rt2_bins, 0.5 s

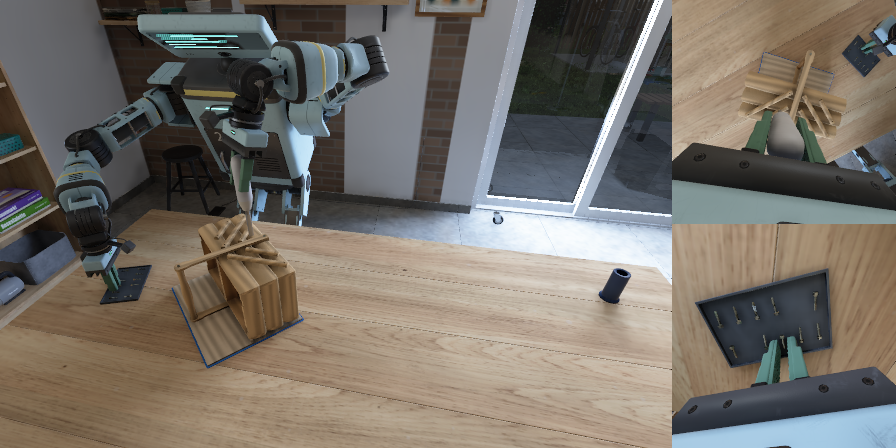R 596 -208 775, 1 0 -100, 93 37 1, 12. L 571 215 1122, 20 -16 -97, -65 -76 0, 33. Base. Camera 1211 565 1468, -82 -18 -54, -21 98 0

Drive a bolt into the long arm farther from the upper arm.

0 128 129 130 128 128 126 245 128 128 128 128 128 128 255 128 128 128
